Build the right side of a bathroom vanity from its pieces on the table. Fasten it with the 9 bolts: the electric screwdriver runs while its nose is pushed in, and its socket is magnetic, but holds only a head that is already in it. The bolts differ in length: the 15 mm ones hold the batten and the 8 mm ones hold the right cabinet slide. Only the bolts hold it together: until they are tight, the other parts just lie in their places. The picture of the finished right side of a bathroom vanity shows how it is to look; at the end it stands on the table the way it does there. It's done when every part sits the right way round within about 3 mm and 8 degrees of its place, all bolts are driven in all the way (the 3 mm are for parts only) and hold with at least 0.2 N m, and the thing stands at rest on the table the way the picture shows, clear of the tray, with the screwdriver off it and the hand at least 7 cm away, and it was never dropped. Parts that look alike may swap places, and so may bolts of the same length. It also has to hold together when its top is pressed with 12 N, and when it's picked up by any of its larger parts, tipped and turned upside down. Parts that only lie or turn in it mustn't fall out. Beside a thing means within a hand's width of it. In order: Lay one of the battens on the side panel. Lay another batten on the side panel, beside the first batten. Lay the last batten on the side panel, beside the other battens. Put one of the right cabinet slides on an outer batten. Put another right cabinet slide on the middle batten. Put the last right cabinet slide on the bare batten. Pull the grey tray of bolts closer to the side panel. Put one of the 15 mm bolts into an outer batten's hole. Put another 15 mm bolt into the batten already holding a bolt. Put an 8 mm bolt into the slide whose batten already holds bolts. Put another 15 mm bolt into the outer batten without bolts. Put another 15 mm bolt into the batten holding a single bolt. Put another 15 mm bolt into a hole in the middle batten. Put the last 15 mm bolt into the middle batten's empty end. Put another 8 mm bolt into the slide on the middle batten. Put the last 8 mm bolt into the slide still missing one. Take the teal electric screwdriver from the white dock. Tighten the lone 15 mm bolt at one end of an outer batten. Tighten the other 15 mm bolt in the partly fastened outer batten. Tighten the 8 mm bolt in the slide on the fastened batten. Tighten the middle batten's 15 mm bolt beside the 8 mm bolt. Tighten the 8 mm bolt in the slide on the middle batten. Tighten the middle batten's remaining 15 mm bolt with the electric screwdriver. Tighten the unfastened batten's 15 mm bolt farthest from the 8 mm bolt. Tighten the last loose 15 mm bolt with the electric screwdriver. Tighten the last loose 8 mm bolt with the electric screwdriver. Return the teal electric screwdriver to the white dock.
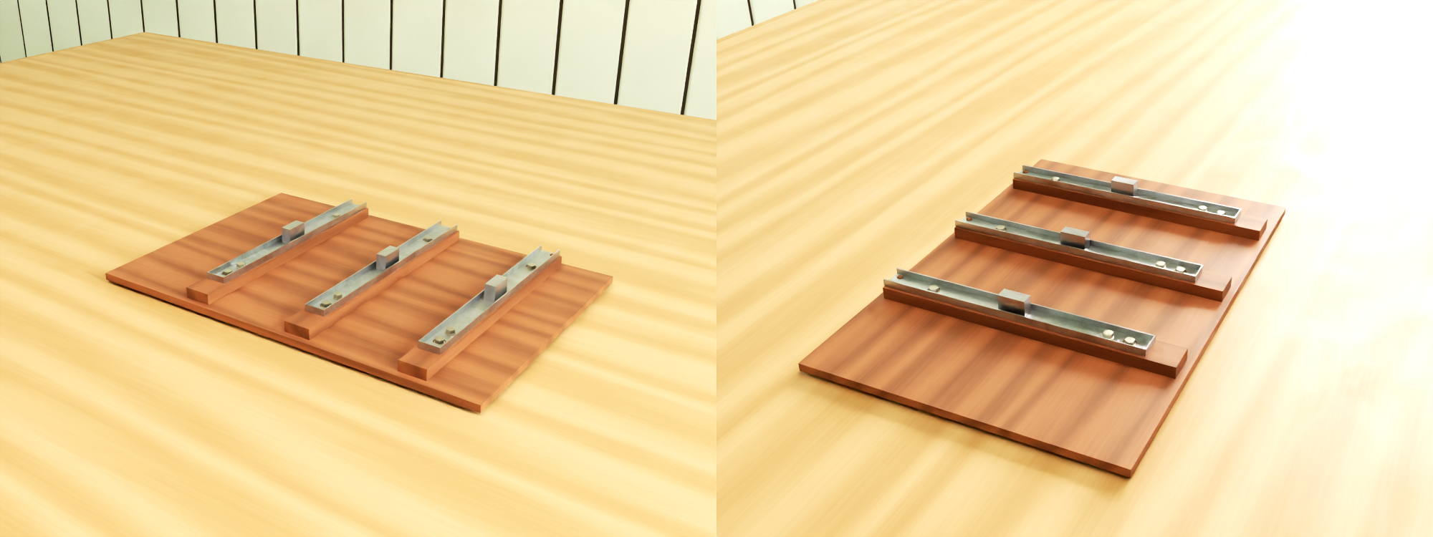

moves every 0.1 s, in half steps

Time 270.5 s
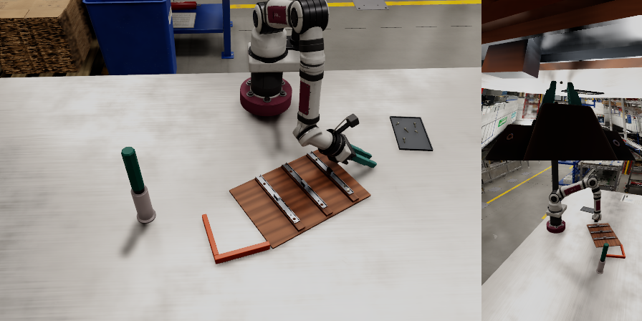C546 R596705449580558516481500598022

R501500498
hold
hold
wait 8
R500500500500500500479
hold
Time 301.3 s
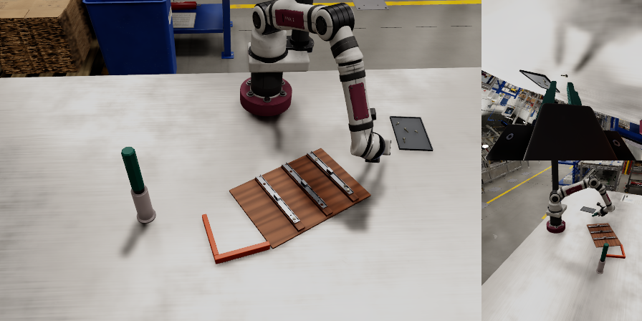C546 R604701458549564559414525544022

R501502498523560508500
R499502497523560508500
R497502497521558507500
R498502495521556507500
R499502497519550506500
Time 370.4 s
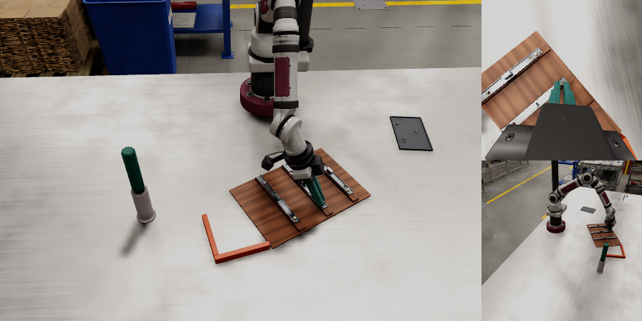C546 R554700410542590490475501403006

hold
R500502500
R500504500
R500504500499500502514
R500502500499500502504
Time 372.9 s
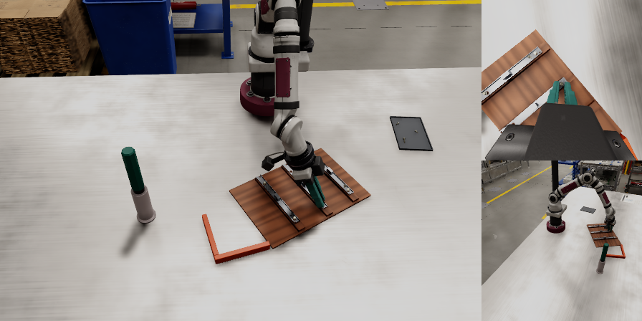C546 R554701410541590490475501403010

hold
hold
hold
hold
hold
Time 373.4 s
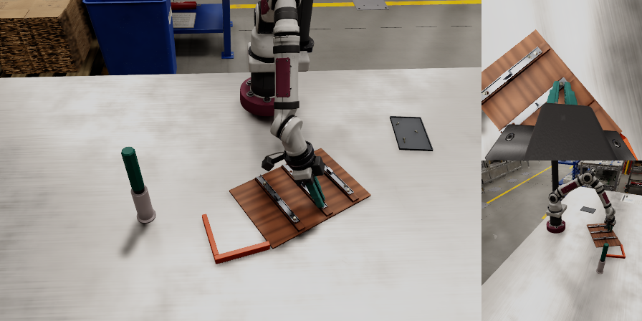C546 R554701410541590490475501403010

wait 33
R500494500
R500478500
R512462503502498501500
R538452513505496502500
R563456526511496505522
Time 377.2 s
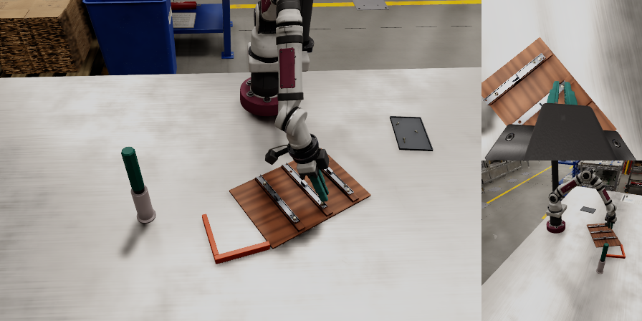C546 R555696410541591491475502403010

R580472538512494508500
R586490543514494508500
R587506550513494510500
R586512553511494509500
R581512558510494511500
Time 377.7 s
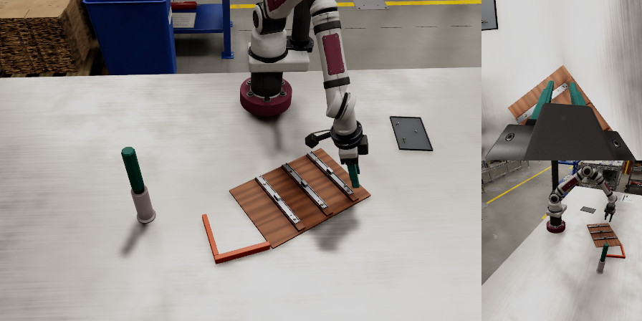C546 R578692422532595503480510403032

R579510559510494513500
R581510560507494514500
R578510561505494513500
R574510566503496512500
R570508569503496512500
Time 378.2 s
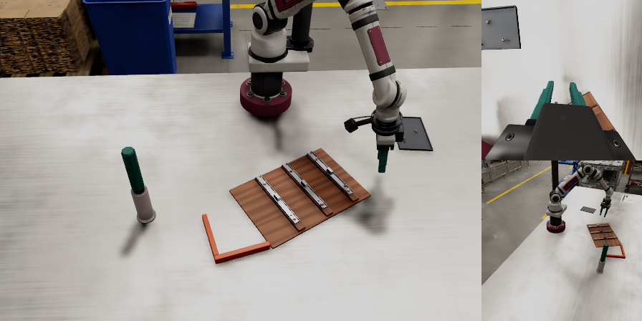C546 R598694438519598509483513402032

R567506571501496513500
R564504572499496513500
R562502576497496512500
R560502577495498511500
R553504574493498510500
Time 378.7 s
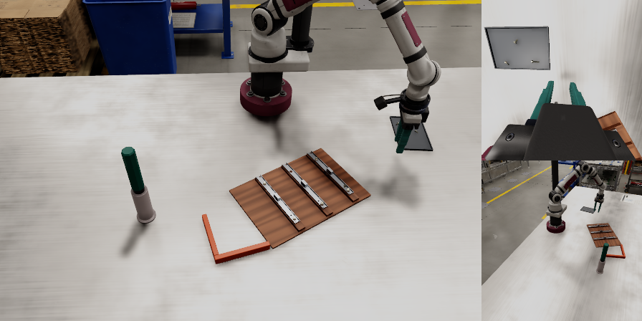C546 R615695457507600507484508402032

R546510569491498509500
R540518562492498508500
R534526550494498504500
R521532531497498501500
R510530513
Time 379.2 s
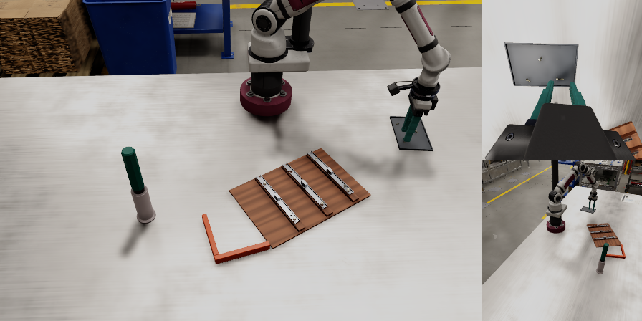C546 R624700470500600500486500401032

R503518503
R502504501
hold
hold
hold
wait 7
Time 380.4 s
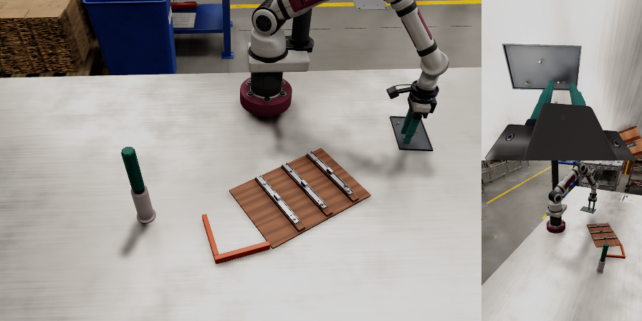C546 R625703471501600501486501401032

R500504500
R502512501500502500500
R502518501
R502518501
R501512498
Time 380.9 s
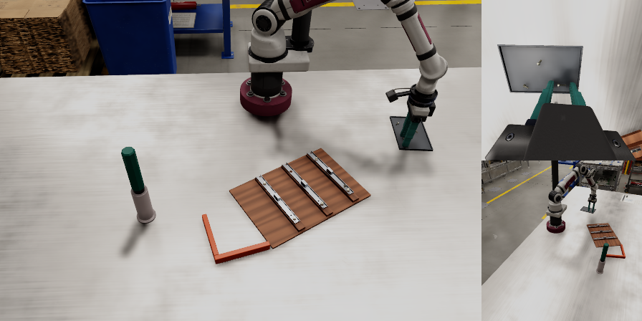C546 R625706471501600501485501401032

hold
hold
R500502500
hold
R500502500500500500468
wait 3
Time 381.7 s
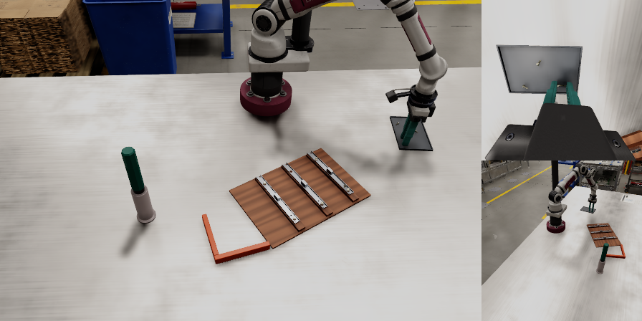C546 R625706471501600501485501401019

hold
hold
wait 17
R499488497
R498472495
R498460471500502500500
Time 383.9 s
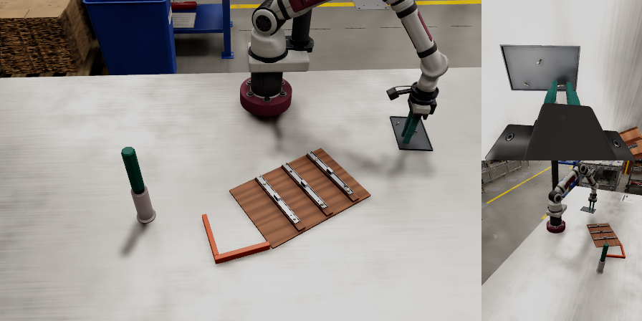C546 R625702470501600501485501401018

R495460438
R485474415499502502500
R476494406497502501500
R472510411
R474518421498502499500
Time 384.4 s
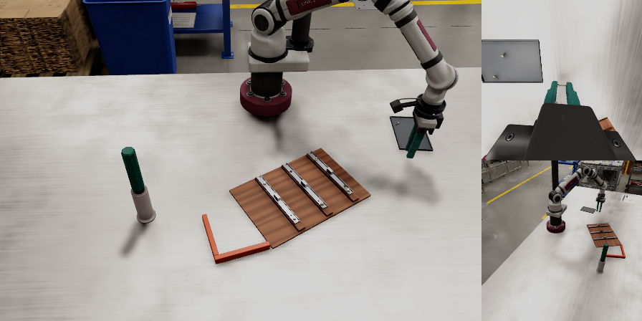C546 R620699449501600501483501401018

R480530443
R485538465498502499500
R492536483
R498526495498500499515
R500514500500500500509
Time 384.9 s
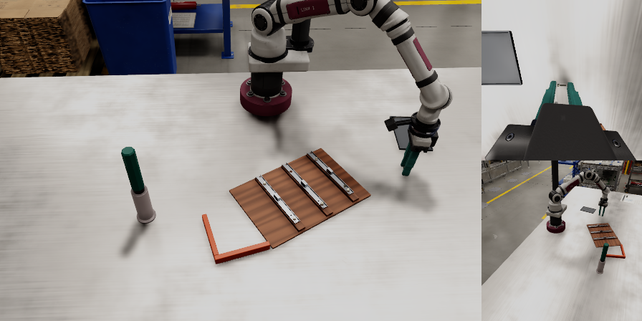C546 R617707442501600500482501402029

hold
hold
hold
hold
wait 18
R499500502499498502500
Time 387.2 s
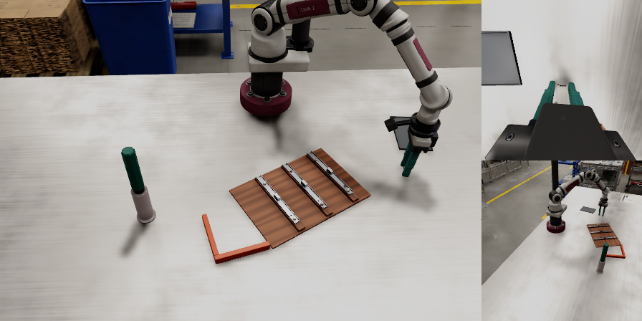C546 R617707442501600500482500402027

R499490502498494505500
R499478502494484508500
R500480500487468518500
R497490501481456527500
R498496499478450530500
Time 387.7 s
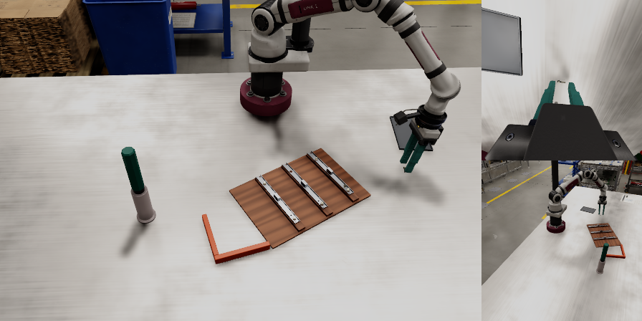C546 R617703442487599488508489401027

R500496500477446531500
R500494500475444532500
R498494499475446532495
R500494500475446531500
R502496501477446531500
